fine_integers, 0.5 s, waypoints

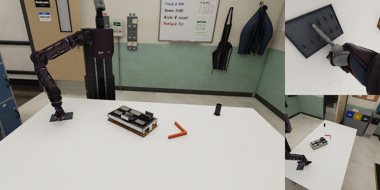R 328 -419 22, 21 -58 -79, 5 81 -58, 0, tips 31 54 86, 16 28 62, 5 27 62, -7 23 60, -18 22 59. Base. Camera 1461 -366 671, -81 43 -41, 46 89 2
32845,-41865,2224,-245,27785,-9038,0,3070,5421,8585,1622,2809,6244,490,2666,6234,-708,2268,5970,-1751,2243,5922,0,0,0

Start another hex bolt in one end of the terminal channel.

32955,-42058,1475,-73,27775,-8897,0,2831,6358,7967,1739,3813,4351,540,3666,4536,-813,3391,4111,-1931,3444,3890,4,0,1
